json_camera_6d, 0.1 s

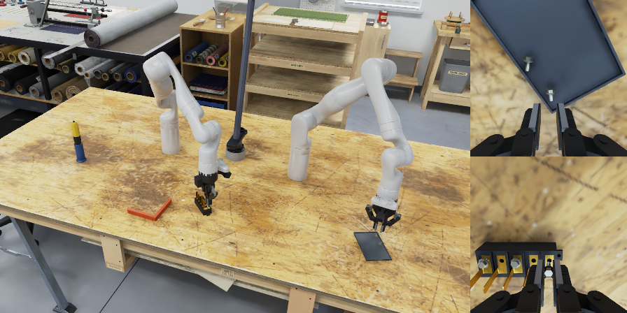R -107 172 1632, -3 85 53, 46 48 -75, 8. L 557 266 1552, -1 86 52, -88 -26 41, 16. Camera 1078, 3 -85 -53
{"right": {"position": [-0.107, 0.172, 1.632], "rotation": [0.886, -0.226, 0.405, 0.463, 0.478, -0.746], "gripper": 0.008}, "left": {"position": [0.557, 0.266, 1.552], "rotation": [-0.483, 0.446, -0.754, -0.876, -0.259, 0.408], "gripper": 0.016}}

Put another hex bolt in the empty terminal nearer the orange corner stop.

{"right": {"position": [-0.107, 0.172, 1.632], "rotation": [0.886, -0.224, 0.406, 0.463, 0.478, -0.746], "gripper": 0.000}, "left": {"position": [0.549, 0.276, 1.549], "rotation": [-0.452, 0.461, -0.764, -0.888, -0.155, 0.432], "gripper": 0.016}}
